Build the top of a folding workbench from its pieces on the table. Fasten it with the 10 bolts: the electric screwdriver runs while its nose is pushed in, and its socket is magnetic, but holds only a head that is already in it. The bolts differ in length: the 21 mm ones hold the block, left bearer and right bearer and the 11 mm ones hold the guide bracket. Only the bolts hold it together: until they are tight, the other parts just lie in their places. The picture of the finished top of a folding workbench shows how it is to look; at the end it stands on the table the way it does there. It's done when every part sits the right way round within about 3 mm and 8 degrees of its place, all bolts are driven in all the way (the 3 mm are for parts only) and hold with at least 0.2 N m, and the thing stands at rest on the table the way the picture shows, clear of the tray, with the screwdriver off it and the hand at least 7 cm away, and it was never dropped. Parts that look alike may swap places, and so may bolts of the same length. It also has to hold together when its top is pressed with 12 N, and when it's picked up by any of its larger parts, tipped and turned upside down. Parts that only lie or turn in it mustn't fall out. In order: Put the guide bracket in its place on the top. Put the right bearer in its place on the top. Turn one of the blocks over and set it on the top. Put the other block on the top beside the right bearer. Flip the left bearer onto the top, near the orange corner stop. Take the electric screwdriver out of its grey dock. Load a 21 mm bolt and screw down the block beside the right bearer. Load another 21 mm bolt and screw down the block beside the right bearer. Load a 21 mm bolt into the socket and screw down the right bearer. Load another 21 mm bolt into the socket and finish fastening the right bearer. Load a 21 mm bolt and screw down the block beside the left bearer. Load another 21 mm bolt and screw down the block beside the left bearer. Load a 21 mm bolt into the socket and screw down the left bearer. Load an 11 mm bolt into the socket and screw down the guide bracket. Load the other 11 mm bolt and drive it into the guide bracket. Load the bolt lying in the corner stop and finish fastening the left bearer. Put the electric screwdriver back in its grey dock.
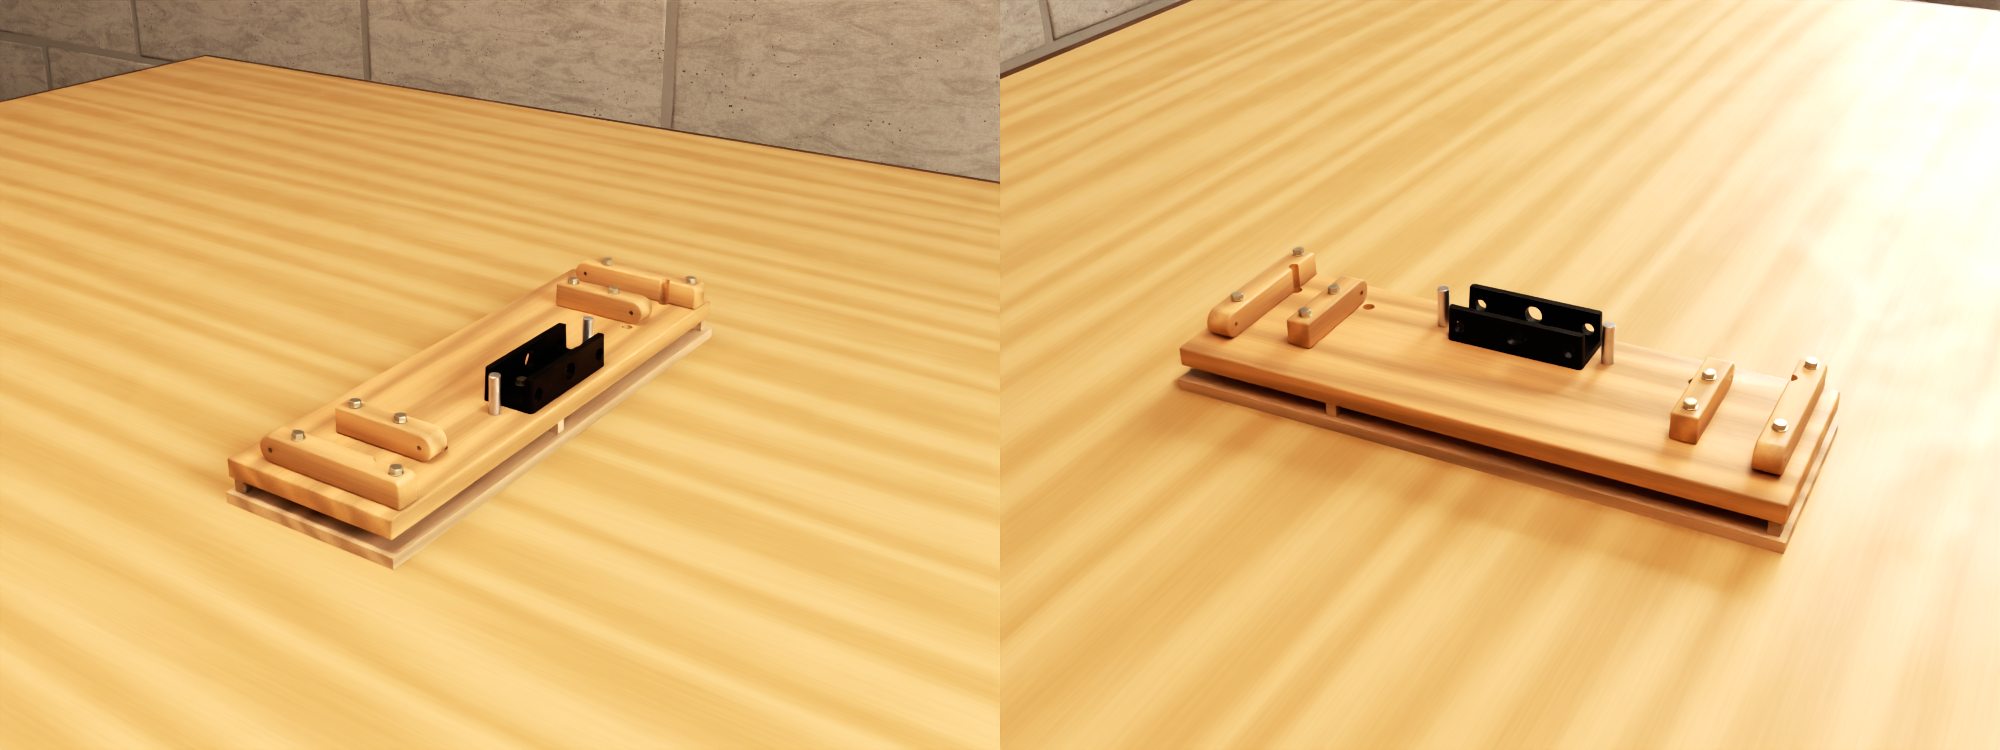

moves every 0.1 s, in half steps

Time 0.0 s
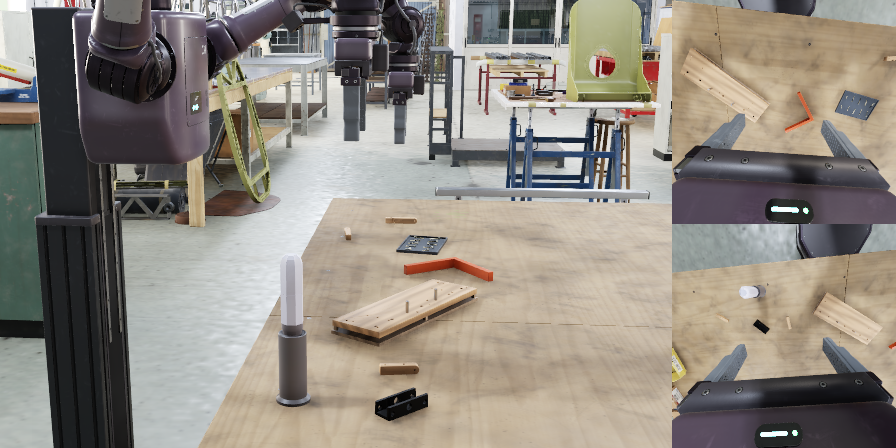C513 R506537549500600500510500600110e430463552 L530554669500600500509500600110e487479729

R497498503 L497498503
hold
hold
L497500501
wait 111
B500495500
B500483500
B500470500
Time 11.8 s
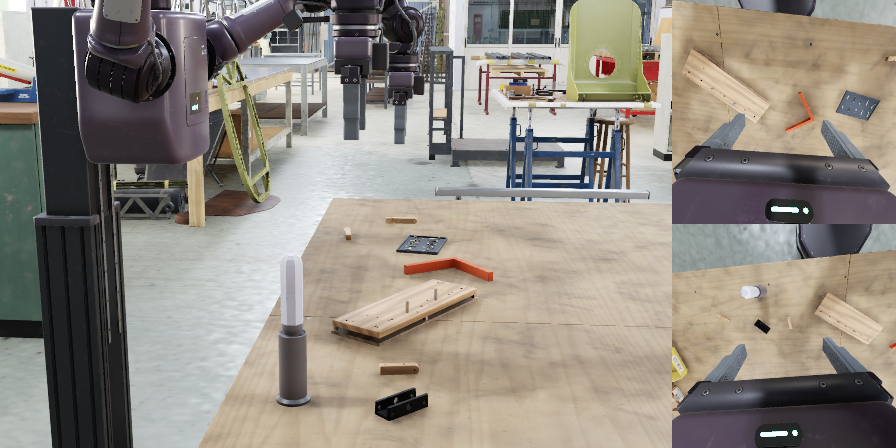C513 R506537549500600500510500600110e430463549 L530554669500600500509500600110e487479726

B500460500
B500454500
B500452500
B500454500
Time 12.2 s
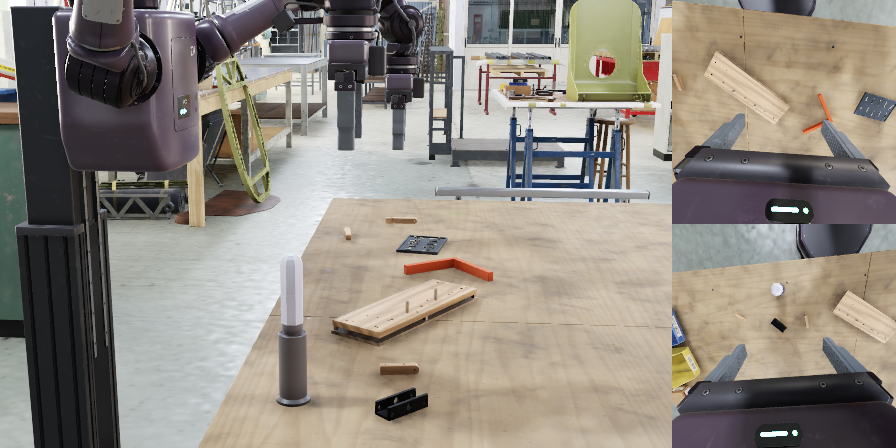C513 R504538529500600500510500600110e428463529 L528554649500600500509500600110e485479707

B500461500
B500472500
B500484500
hold
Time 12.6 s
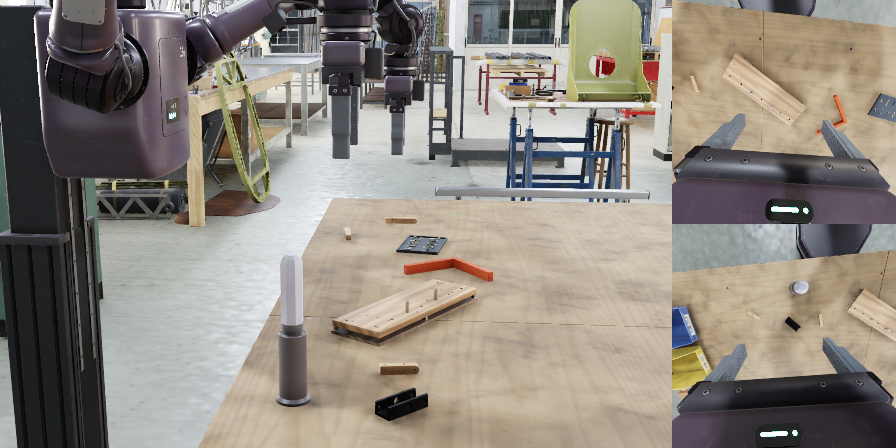C513 R503538513500600500510500600110e427463516 L527554633500600501509499600110e483479694

hold
hold
hold
hold
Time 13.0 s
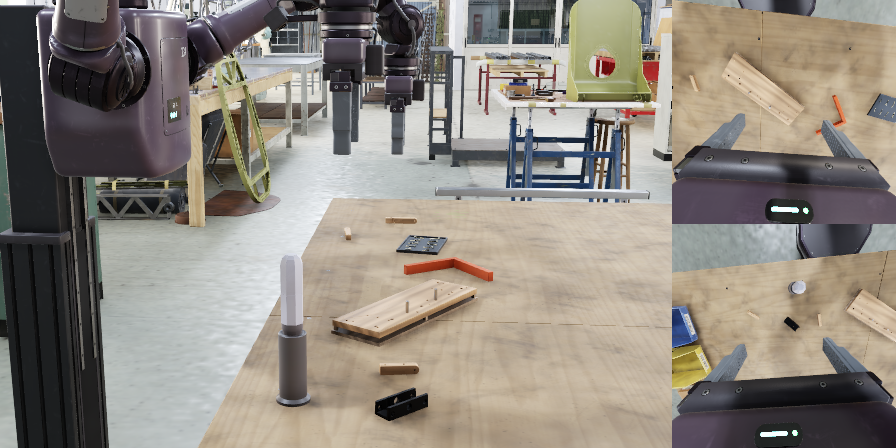C513 R503537515500600500509500600110e427463516 L527554635500600500509500600110e484479694

hold
hold
hold
hold
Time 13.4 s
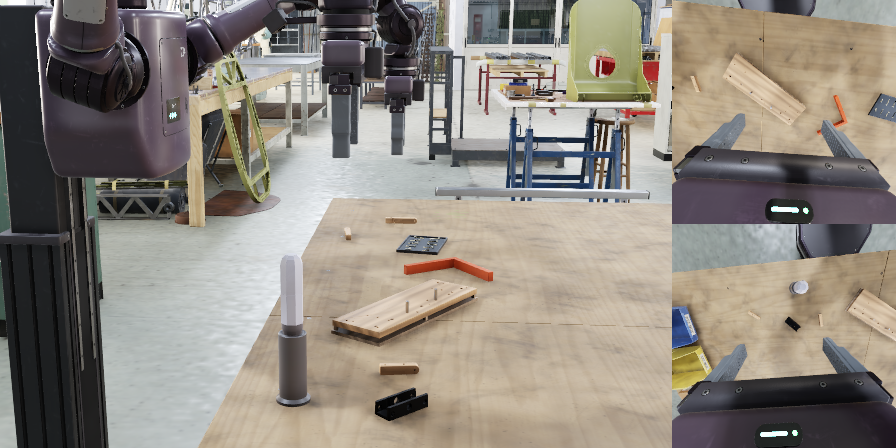C513 R503538513500600500510500600110e427463516 L527554634500600500509500600110e484479694

hold
hold
hold
hold
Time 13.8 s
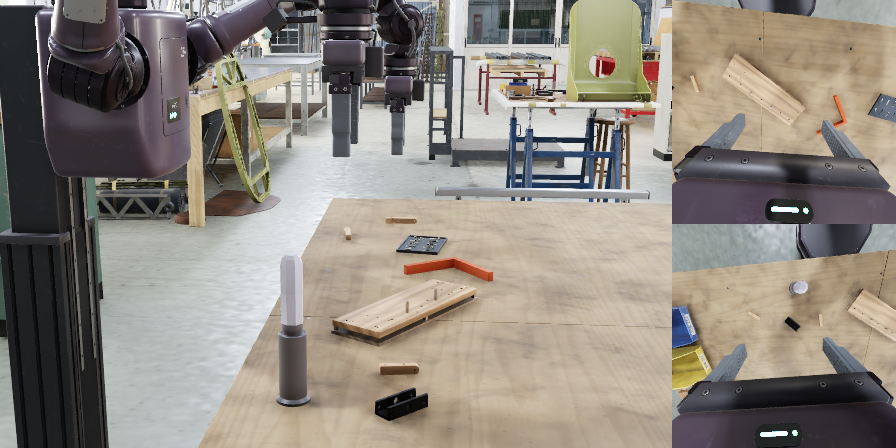C513 R503537513500600500510500600110e427463516 L527554634500600500509500600110e484479694

hold
hold
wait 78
R497498501500500500460
R489506503500500500460
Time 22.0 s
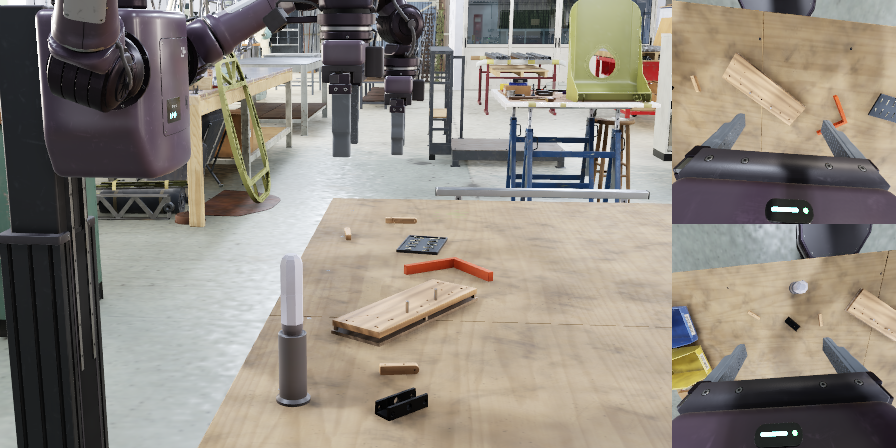C513 R503538513500600500510500600110e427463516 L527554634500600500509500600110e484479694

R477518501500500500460e485498495
R461530498501498498500
R447542496501494498460e457508483
R437554493501490498460
